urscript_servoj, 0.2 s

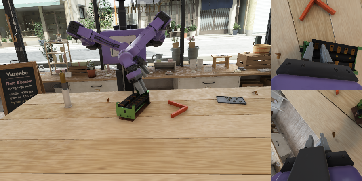R joints 114 9 67 115 87 31 -135, 332 168 138, 0 61 -79, 79 -49 -37, 26. L joints 121 10 42 90 -52 -84 -23, 553 150 100, 18 42 -89, 92 -39 0, 27. Torso joints 680. Base. Camera 1550 196 475, -93 -8 -35, -6 100 -6
servoj([1.9923, 0.1517, 1.1688, 1.9984, 1.5265, 0.5414, -2.3643]) # right
rq_move(184) # right
servoj([2.1095, 0.1703, 0.7285, 1.5691, -0.9051, -1.4734, -0.4037]) # left
rq_move(183) # left
set_torso([0.680])
set_base([0.000, 0.000, 0.0000])

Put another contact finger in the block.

servoj([2.1601, 0.1762, 0.7401, 1.5783, -0.8527, -1.5093, -0.4167]) # left
